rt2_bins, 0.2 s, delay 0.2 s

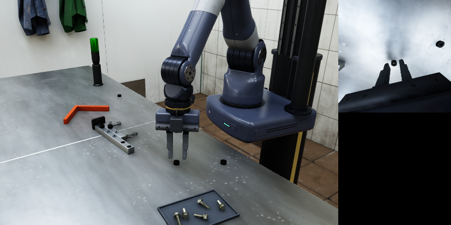R 418 222 790, 4 10 -99, -87 50 1, 27. Base. Camera 716 884 1218, -35 -85 -39, -92 38 0

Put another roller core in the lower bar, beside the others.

0 129 128 124 123 130 128 193 128 128 128
